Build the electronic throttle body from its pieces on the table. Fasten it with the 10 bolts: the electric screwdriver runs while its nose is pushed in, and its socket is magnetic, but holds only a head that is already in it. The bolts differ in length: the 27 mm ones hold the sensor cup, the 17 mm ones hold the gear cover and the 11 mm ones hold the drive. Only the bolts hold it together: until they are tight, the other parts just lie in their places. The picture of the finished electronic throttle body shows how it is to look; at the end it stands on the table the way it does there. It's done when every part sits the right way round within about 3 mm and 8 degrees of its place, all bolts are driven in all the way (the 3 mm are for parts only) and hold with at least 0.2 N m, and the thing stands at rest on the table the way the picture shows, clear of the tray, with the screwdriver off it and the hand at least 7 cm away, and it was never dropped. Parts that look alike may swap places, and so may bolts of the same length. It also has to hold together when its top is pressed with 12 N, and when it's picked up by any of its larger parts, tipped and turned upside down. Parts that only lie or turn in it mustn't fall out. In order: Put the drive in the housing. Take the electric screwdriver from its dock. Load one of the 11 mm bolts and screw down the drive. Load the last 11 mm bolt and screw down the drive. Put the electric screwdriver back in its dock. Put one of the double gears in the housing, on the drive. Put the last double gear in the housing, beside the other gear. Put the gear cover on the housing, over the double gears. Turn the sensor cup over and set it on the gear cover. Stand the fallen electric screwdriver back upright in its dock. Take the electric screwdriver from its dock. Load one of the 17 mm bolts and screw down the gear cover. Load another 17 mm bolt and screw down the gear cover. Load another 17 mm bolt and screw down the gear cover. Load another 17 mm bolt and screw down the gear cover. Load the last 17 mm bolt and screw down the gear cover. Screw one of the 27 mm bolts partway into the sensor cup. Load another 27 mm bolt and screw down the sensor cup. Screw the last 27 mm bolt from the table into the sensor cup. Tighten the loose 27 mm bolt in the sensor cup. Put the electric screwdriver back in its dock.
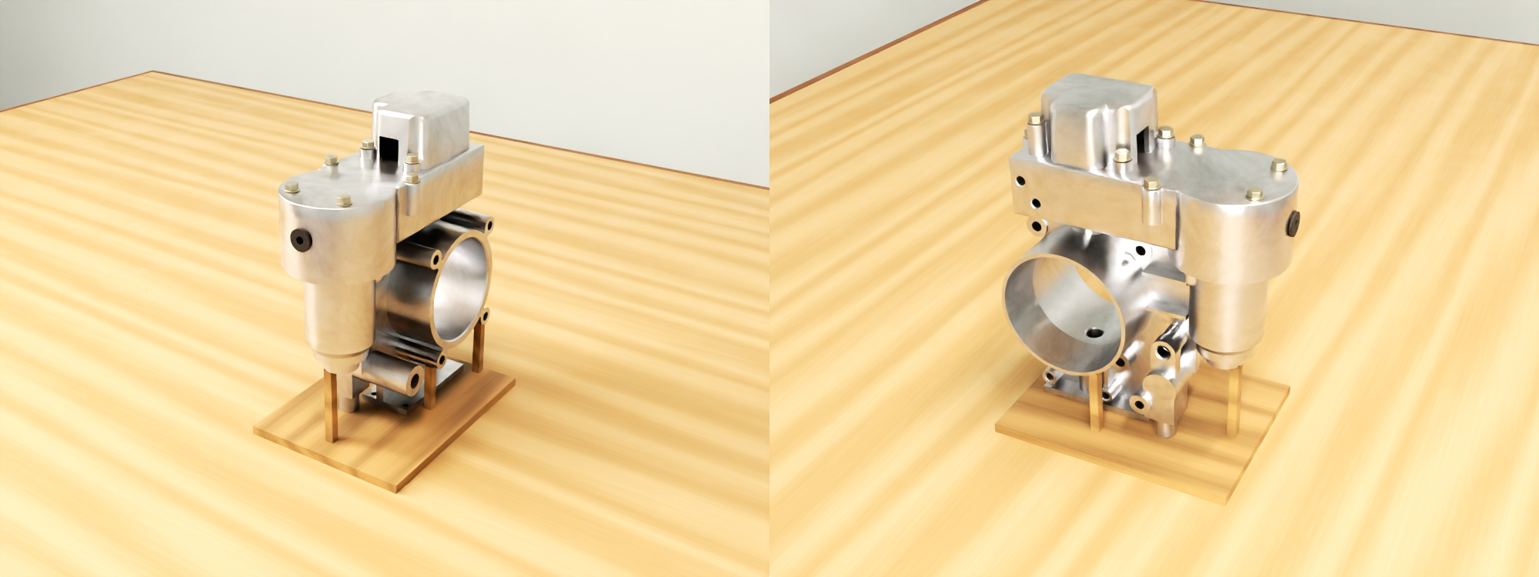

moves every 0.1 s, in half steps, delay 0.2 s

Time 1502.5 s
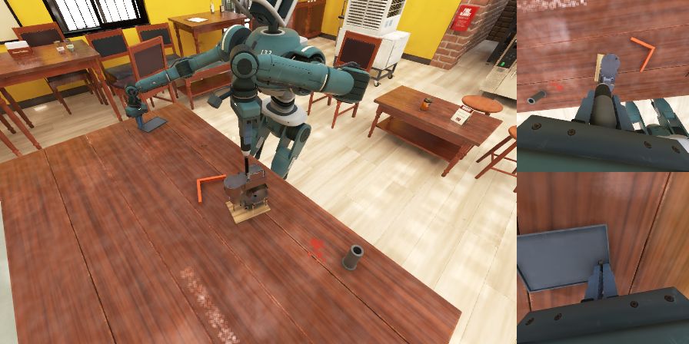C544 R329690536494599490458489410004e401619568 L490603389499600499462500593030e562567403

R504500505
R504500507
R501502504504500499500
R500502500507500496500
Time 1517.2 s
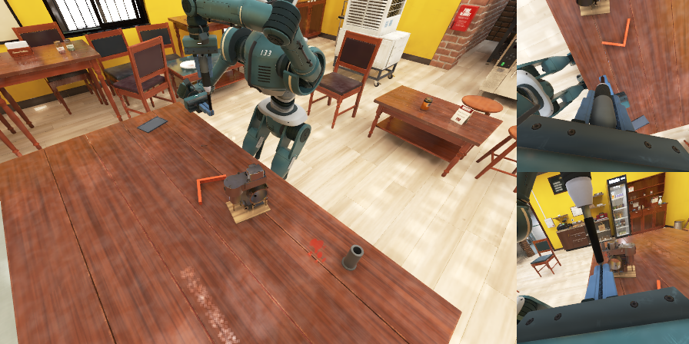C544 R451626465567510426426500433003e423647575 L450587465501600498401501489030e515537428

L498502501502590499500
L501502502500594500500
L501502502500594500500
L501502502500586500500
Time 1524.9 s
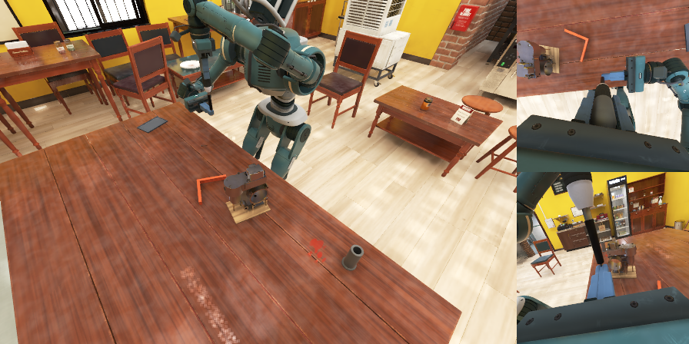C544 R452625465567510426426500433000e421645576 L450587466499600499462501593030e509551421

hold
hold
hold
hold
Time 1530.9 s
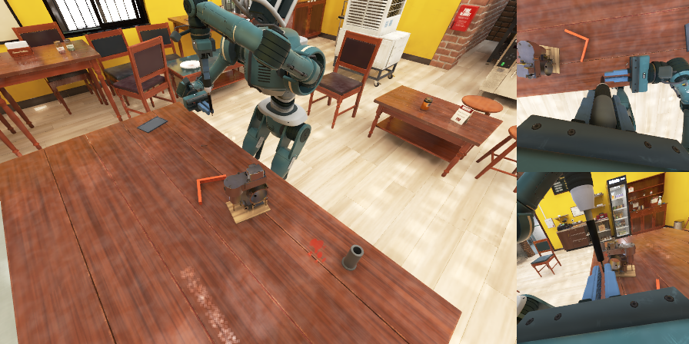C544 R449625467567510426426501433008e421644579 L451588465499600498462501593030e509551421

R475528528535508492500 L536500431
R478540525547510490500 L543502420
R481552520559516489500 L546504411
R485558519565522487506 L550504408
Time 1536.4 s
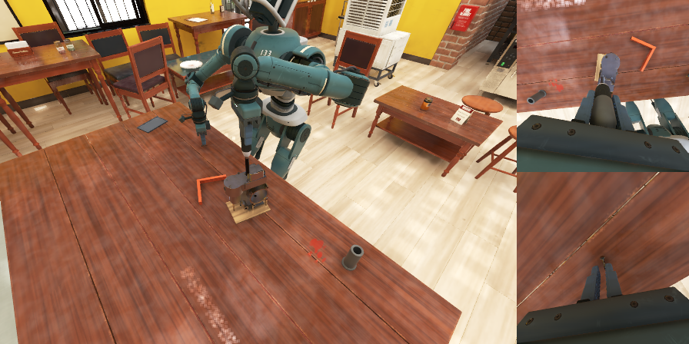C544 R429686493500600499477501597011e410635567 L491604389499600499462501593030e562570403

R499510502502498499500
R501510502
R501510502
R501512502
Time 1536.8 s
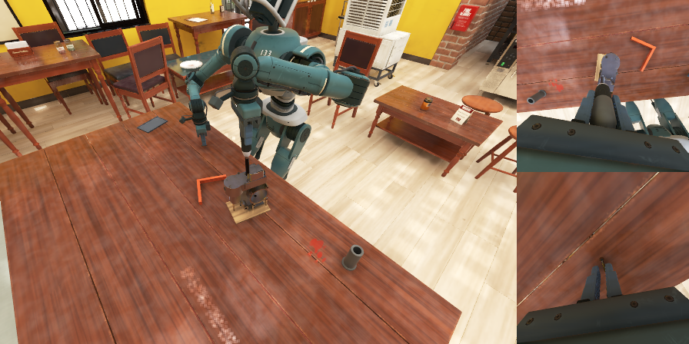C544 R428688494500600500476500597011e411635567 L491604389499600499462501593030e562570403

R501512502
R500510500
R500510500
R500510500
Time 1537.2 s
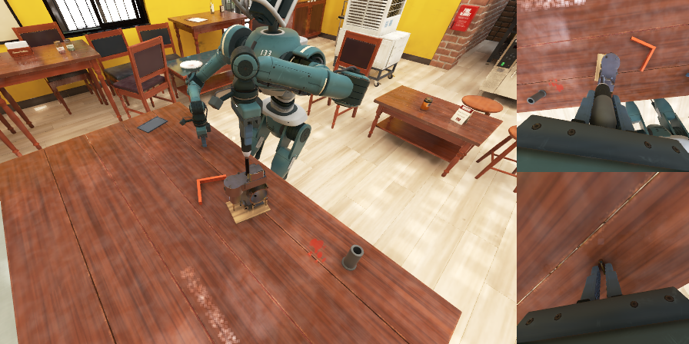C544 R429691494500600500476500597011e411636567 L491604389499600499462501593030e562570403

R500508500
R500500500
hold
hold
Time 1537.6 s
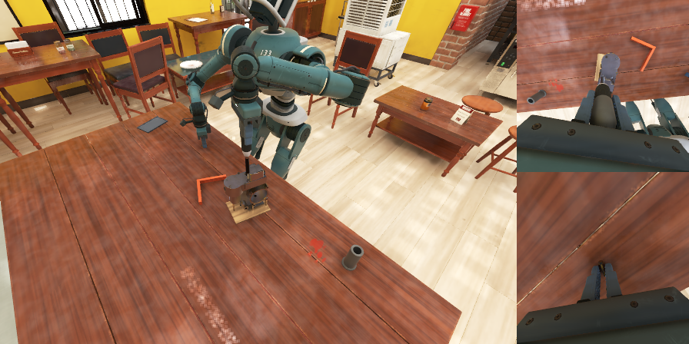C544 R429692494500600500476500597011e411636567 L491604389499600499462501593030e562570403

hold
hold
hold
hold
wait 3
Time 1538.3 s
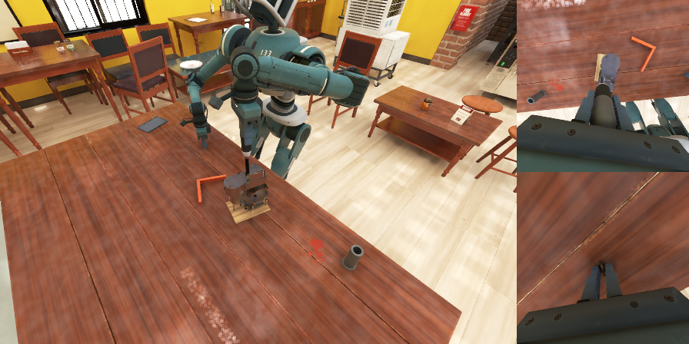C544 R429692494500600500476500597011e411636567 L491604389499600499462501593030e562570403

hold
hold
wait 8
R500500500500500500489
hold
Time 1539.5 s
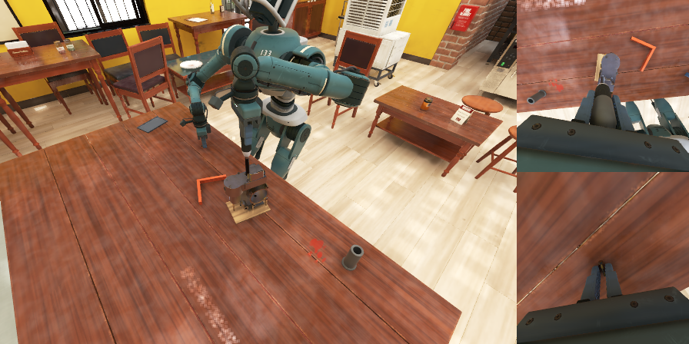C544 R429692494500600500476500597011e411636567 L491604389499600499462501593030e562570403

hold
hold
hold
hold
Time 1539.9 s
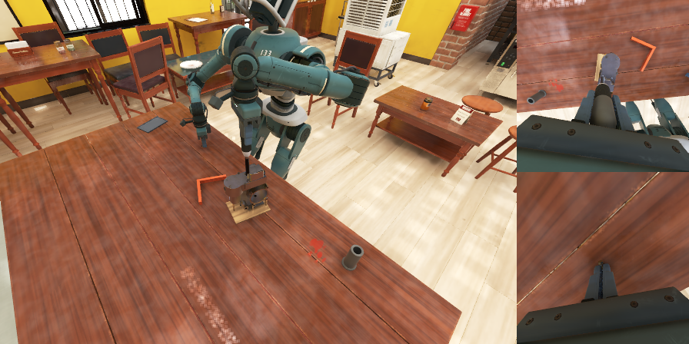C544 R429692494500600500476500597003e411636567 L491604389499600499462501593030e562570403

hold
hold
hold
hold
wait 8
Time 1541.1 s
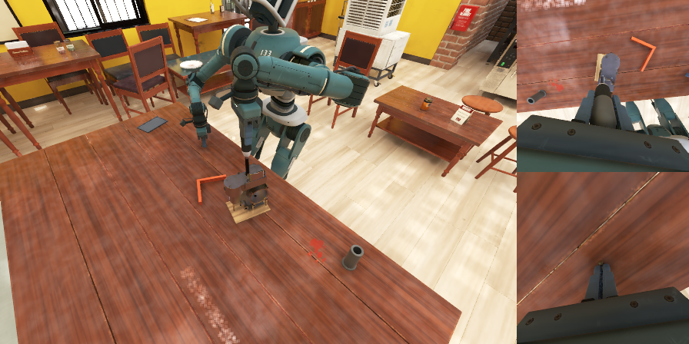C544 R429692494500600500476500597003e411636567 L491604389499600499462501593030e562570403

hold
hold
hold
hold
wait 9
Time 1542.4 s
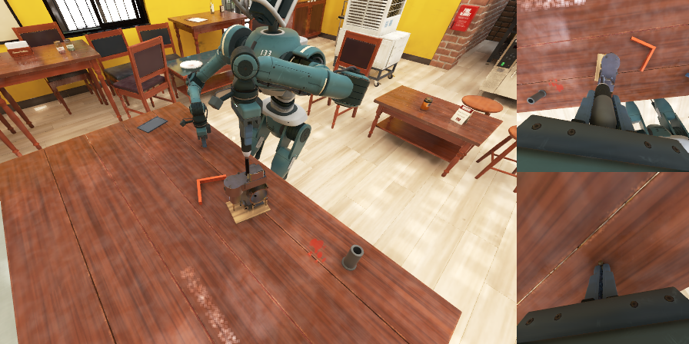C544 R429692494500600500476500597003e411636567 L491604389499600499462501593030e562570403

hold
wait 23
L500500500
L502504499502500501500
L504508499
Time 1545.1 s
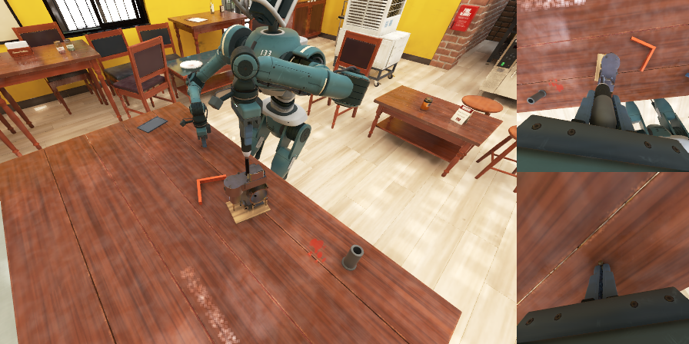C544 R429692494500600500476500597003e411636567 L491604389499600499462501593030e562570403

L504510499502500501500
L502508499
L500506500
L500504500
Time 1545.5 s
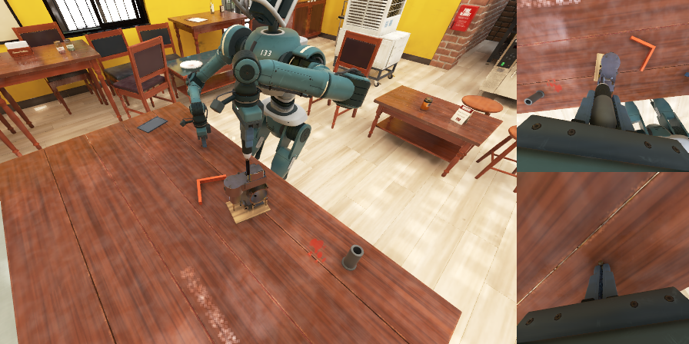C544 R429692494500600500476500597003e411636567 L491606389498600501462499593030e563571403

hold
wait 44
L499504498
hold
L498502499
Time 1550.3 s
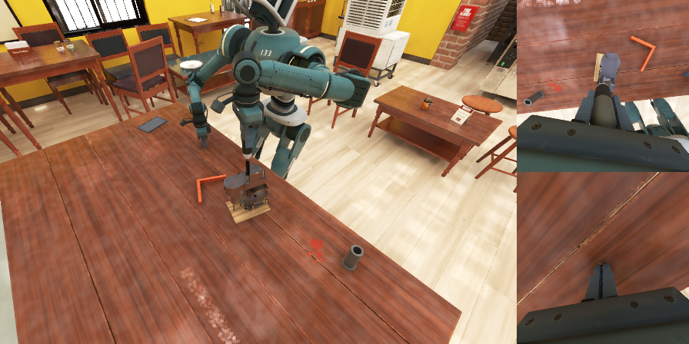C544 R429692494500600500476500597003e411636567 L491606389498600500462499593030e563571403

L496502499
L497502497
L501504496
L503502497
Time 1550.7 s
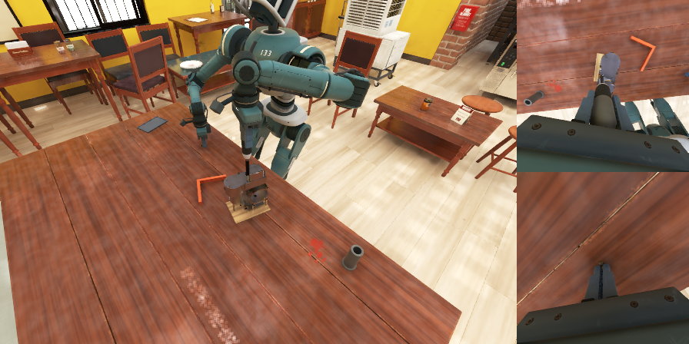C544 R429692494500600500476500597003e411636567 L491606389498600501462499593030e563571403

L504498501
L504496505
L502496506
L498496507
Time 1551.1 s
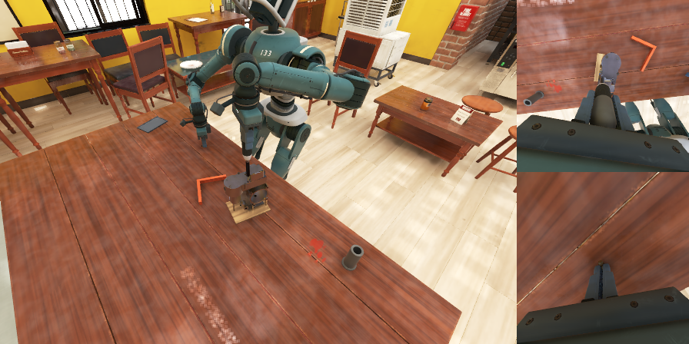C544 R429692494500600500476500597003e411636567 L491607388498600501462498593030e563571403

L495498504
L494498502
L497500497
L498500494
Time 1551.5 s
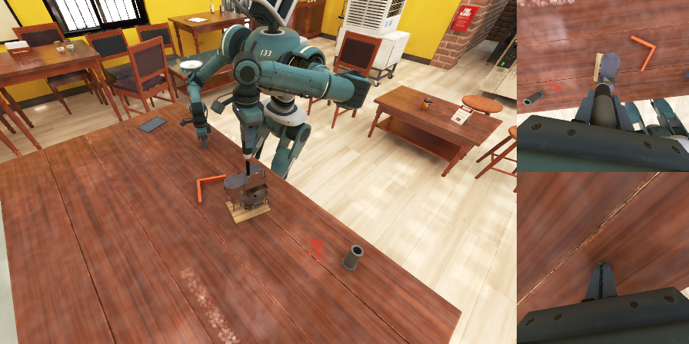C544 R429692494500600500476500597003e411636567 L491606389498600500462499593030e563571403

L502500493
L503498497
L502498501
L501500504
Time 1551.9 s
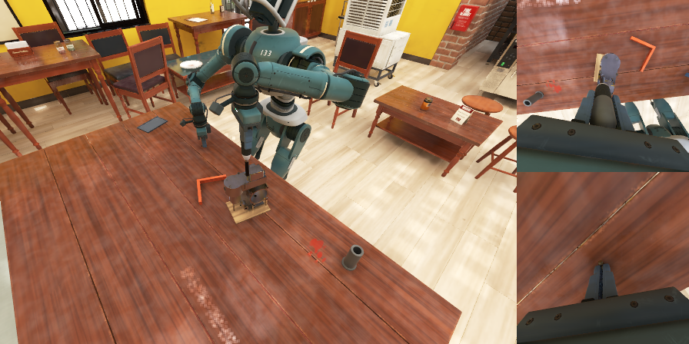C544 R429692494500600500476500597003e411636567 L491607388498600501462498593030e563571403

hold
hold
hold
hold
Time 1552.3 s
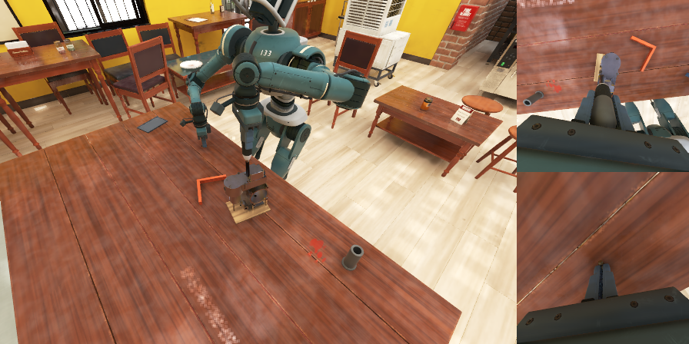C544 R429692494500600500476500597003e411636567 L491607388498600500462499593030e563572403

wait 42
L499498502
L497500503
L499502502
L500506500
